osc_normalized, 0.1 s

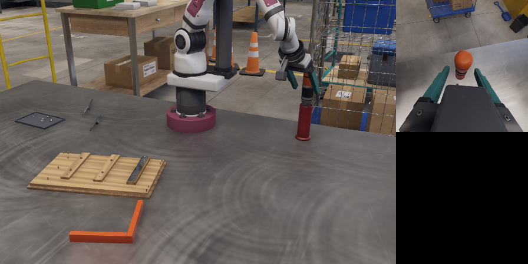R -23 373 933, -58 19 -79, 31 95 0, 62. Camera 1176 582 1318, -82 -39 -41, -42 91 -1

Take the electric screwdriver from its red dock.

[-0.024, 0.009, -0.030, 0.000, 0.000, 0.000, -0.55]
